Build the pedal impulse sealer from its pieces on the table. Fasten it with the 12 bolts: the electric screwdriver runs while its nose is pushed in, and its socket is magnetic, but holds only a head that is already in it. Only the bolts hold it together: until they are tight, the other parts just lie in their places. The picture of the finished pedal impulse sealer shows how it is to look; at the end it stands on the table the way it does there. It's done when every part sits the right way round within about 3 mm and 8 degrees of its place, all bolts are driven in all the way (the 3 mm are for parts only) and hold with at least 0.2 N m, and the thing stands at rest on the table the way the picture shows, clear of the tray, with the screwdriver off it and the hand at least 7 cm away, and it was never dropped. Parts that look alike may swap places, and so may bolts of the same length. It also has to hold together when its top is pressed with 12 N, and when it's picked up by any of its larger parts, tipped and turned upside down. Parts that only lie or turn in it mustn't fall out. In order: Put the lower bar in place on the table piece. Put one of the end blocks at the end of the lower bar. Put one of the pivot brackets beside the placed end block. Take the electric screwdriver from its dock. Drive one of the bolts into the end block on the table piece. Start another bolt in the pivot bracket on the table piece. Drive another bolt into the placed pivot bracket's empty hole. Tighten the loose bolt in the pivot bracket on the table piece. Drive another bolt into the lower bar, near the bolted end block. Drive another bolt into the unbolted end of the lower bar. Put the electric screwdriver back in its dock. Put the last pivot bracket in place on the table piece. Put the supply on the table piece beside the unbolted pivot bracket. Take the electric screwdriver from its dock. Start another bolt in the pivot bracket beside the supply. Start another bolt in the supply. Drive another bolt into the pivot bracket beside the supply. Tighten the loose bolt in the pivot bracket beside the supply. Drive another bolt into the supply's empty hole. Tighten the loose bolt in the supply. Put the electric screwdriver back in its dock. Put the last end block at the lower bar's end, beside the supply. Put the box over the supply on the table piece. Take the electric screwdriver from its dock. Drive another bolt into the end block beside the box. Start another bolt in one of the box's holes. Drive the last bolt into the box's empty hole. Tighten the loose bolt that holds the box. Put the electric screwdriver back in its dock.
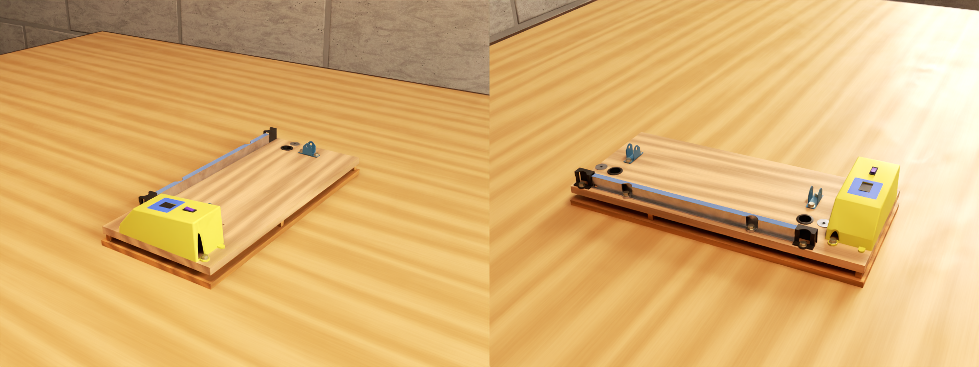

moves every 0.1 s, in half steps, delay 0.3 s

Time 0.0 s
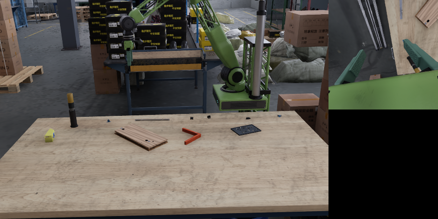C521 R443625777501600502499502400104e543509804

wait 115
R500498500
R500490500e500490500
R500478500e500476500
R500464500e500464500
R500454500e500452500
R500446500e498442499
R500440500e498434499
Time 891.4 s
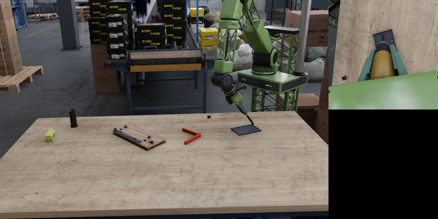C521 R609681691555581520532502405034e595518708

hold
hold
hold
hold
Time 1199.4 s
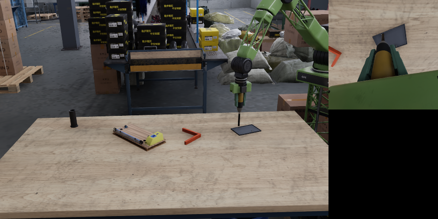C521 R606678700499600499597501522034e663522740

hold
R502500501
hold
R503500499
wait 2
R499498502498498499500
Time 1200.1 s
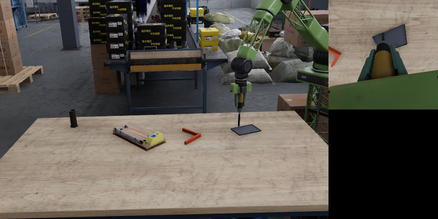C521 R606679700499600499597501522034e663522740

hold
R500498500
hold
hold
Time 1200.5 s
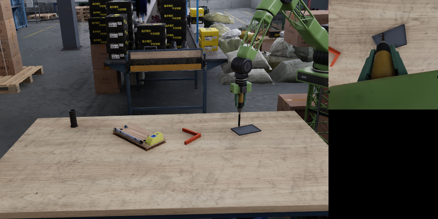C521 R606679700500600498597500523034e663522740

R500500500
R500502500
R500502500
R500502500
R500502500
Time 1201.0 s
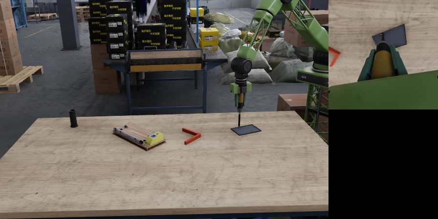C521 R606679700500600498597501523034e663523740

hold
R500500500
R500500500
R500502500
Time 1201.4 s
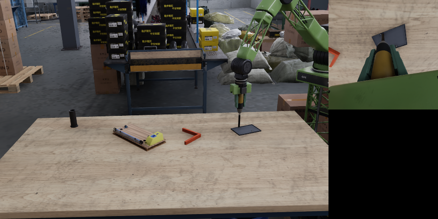C521 R606680700500600498597500523034e663523740

R502502501
hold
R500498500
hold
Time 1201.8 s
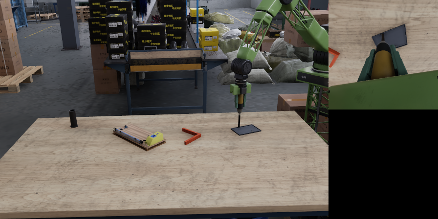C521 R606680700500600498597501523034e663523740

hold
hold
hold
hold
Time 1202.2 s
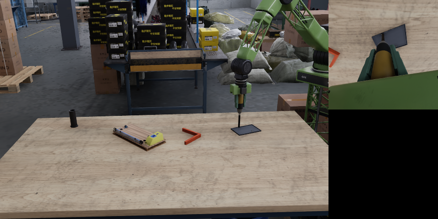C521 R606680700500600498597501523034e663523740

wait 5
R499500497
hold
R501500496
hold
R502500497500506500500
R502500497500512500500
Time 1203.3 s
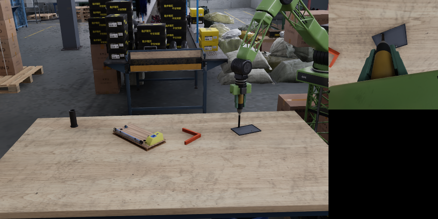C521 R606680699500600498597500523034e663524740

R502500497500520500500
R501500496500528500500
R501500496500532500500
R501500498500532500500
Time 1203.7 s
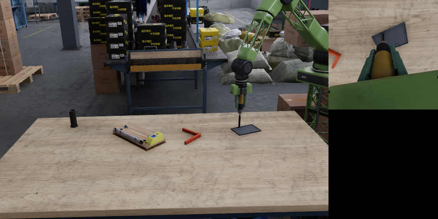C521 R606680698499600498599501511034e663524739

R501500498500532500500
R502500497500532500500
R501500496500532500500
R501500496498532499500
